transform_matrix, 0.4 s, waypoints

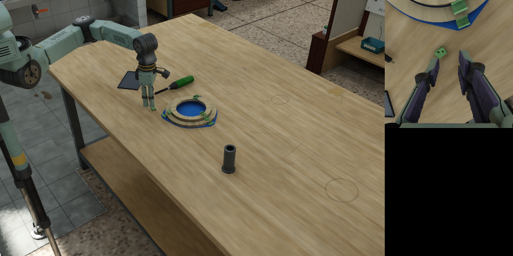R 625 -215 58, 0 0 -100, -73 -69 0, 31. Base. Camera -43 -1311 927, 49 61 -62, 78 -63 0
matrix: 0.686 -0.728 -0.001 0.625 -0.728 -0.686 -0.002 -0.215 0.001 0.002 -1.000 0.058; gripper: 0.031
base: 0.000 0.000 0.000

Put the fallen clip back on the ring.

matrix: 0.200 -0.980 -0.001 0.633 -0.980 -0.200 -0.001 -0.219 0.001 0.002 -1.000 0.045
